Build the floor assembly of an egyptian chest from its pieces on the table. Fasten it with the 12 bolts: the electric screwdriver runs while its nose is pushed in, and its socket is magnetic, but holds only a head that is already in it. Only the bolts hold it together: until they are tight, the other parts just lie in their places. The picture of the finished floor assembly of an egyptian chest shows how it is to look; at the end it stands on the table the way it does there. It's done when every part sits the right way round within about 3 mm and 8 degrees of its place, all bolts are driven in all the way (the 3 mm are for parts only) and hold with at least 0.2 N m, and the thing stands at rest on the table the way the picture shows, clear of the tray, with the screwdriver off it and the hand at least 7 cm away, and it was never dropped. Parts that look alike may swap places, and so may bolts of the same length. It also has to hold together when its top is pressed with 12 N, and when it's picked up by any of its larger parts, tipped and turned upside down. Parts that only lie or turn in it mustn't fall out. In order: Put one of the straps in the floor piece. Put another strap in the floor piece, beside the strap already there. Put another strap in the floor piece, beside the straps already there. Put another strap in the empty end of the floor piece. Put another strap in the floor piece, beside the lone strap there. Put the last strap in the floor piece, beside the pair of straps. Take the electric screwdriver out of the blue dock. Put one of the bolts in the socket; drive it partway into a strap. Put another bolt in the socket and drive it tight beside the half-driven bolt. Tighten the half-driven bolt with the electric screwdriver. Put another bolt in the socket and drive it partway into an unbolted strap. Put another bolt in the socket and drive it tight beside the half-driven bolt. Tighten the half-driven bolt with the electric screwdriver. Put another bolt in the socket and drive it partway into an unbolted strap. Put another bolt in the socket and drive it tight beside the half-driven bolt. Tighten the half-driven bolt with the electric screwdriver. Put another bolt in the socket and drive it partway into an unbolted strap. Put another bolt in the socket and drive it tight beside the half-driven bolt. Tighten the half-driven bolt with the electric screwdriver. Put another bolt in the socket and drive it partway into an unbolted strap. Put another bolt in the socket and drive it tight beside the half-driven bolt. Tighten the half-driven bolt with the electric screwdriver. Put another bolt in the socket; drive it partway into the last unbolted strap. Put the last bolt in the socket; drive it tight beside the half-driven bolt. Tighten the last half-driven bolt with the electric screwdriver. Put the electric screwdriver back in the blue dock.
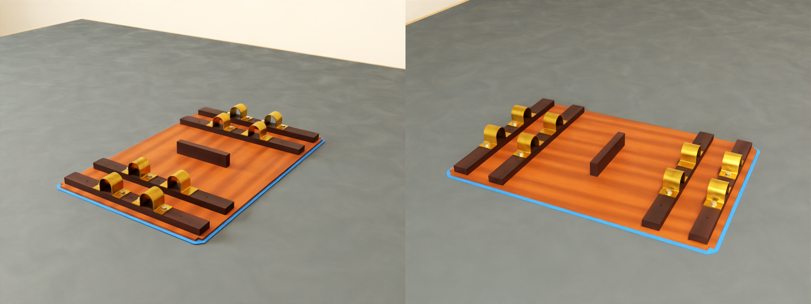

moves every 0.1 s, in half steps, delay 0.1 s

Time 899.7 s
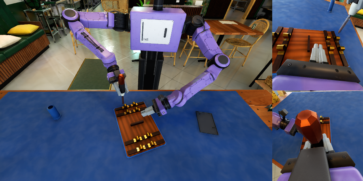C543 R485623373543552427414500449035e404553460 L510652360412546485483500599003e622595415

R501520501 L492518500
L494510500
hold
hold
